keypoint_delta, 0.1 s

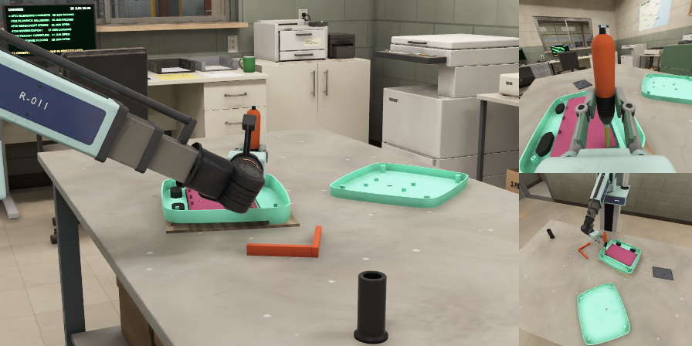R -19 317 1512, 9 -7 99, 100 5 -8, 29. Base. Camera 473, 0 23 97, 100 1 0

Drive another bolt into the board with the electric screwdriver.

R500499500528504498471500503 B500500500
